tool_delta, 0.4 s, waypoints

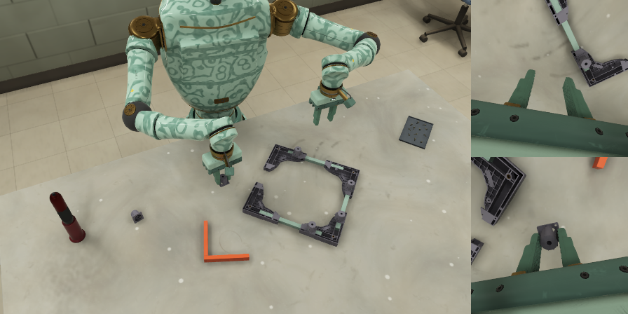R -39 991 783, 0 100 1, -87 0 -49, 26. L 298 934 991, 0 100 0, -93 0 -37, 44. Base. Camera 1086, 0 75 66, 100 0 0

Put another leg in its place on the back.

R536420500499501442474 L500500500 B500500500
